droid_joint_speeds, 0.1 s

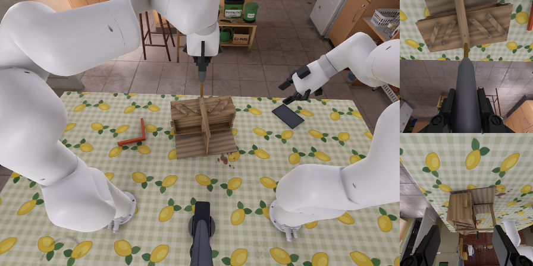R joints -5 -4 -12 121 33 77 61, 480 -326 254, 0 57 -82, -100 -1 0, 75. L joints 54 1 -13 94 -13 72 -135, 502 19 390, 33 2 -95, -3 100 1, 31. Camera -89 3 796, 55 2 -83, 4 -100 0

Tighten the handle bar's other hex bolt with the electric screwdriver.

[0.00, 0.00, 0.00, 0.00, 0.00, 0.00, 0.00, 0.16, -0.07, 0.11, -0.04, -0.12, 0.09, -0.03, -0.12, 0.99]
